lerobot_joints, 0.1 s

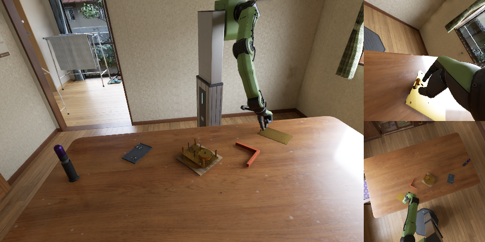R joints -57 45 61 36 15, 22 -513 789, 10 -22 -97, 90 44 -1, 8, tips 15 30 124, 15 63 125, 7 43 75, -10 40 66. Torso joints 854. Base. Camera -722 -1304 1440, 23 83 -51, 95 -31 -6
{"j1.pos": -56.7, "j2.pos": 45.2, "j3.pos": 60.5, "j4.pos": 36.5, "j5.pos": 15.4, "grip.pos": 8, "thumb_x.pos": 15.1, "thumb_y.pos": 30.4, "thumb_z.pos": 124.3, "index_x.pos": 15.1, "index_y.pos": 63.4, "index_z.pos": 125.2, "middle_x.pos": 6.6, "middle_y.pos": 43.3, "middle_z.pos": 74.6, "ring_x.pos": -9.9, "ring_y.pos": 40.0, "ring_z.pos": 66.1, "t1.pos": 854.2, "forward.pos": 0.0, "left.pos": 0.0, "turn_left.pos": 0.0}

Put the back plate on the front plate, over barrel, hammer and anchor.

{"j1.pos": -56.3, "j2.pos": 45.0, "j3.pos": 60.2, "j4.pos": 36.4, "j5.pos": 14.8, "grip.pos": 9, "thumb_x.pos": 15.2, "thumb_y.pos": 30.3, "thumb_z.pos": 124.3, "index_x.pos": 15.0, "index_y.pos": 63.2, "index_z.pos": 125.2, "middle_x.pos": 6.6, "middle_y.pos": 43.3, "middle_z.pos": 74.7, "ring_x.pos": -9.9, "ring_y.pos": 39.9, "ring_z.pos": 65.7, "t1.pos": 854.2, "forward.pos": 0.0, "left.pos": 0.0, "turn_left.pos": 0.0}
